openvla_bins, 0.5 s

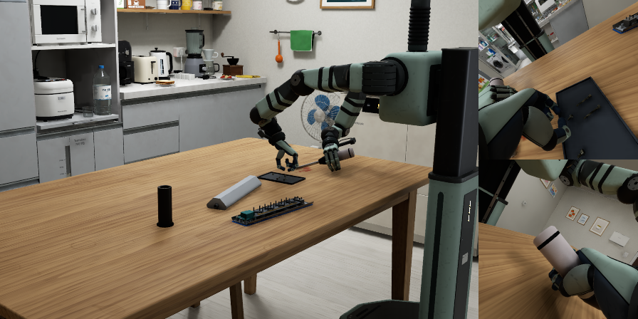R 368 32 2281, 18 91 -37, -36 -29 -89, 0, tips 12 41 100, 18 42 103, 4 30 97, -10 37 99. L 171 45 2235, -14 99 -3, -95 -12 28, 2, tips 15 -29 90, 15 -50 91, 5 -37 62, -9 -34 55. Base. Camera 1326, 1 -97 -23

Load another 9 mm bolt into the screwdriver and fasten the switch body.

128 128 128 128 128 128 0 128 128 128 128 128 128 128 128 128 128 128 128 126 143 125 128 128 128 5 128 128 128 128 128 128 128 128 128 128 128 128 128 128 128
